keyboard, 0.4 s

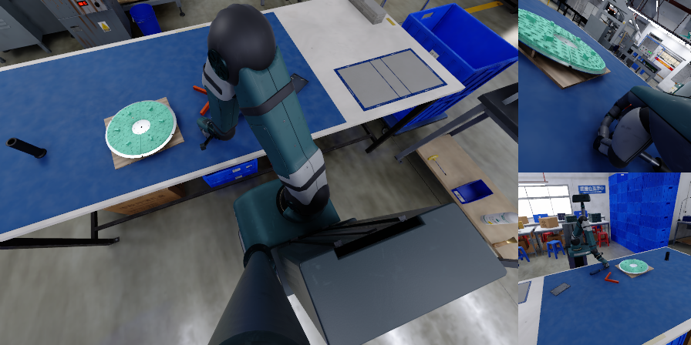R -247 678 450, -24 97 8, -59 -21 78, 0, tips 18 41 106, 19 53 107, 6 45 63. Base. Camera 676, 0 93 36, 100 0 0

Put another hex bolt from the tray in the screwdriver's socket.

> a2
